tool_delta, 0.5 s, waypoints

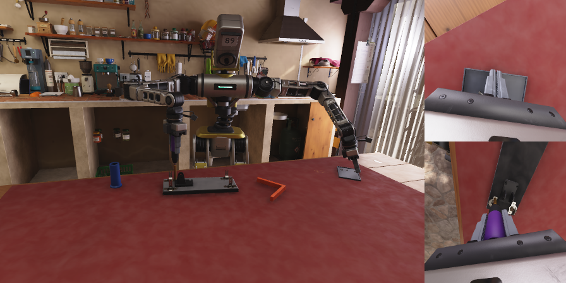R -146 354 1043, 0 100 0, 61 0 -79, 30. L 736 487 1203, 37 91 -18, -43 0 -90, 2. Base. Camera 1274, 1 29 96, 100 -3 0

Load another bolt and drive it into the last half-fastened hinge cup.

R539514505512469500470 L478536429498483498498 B500500500
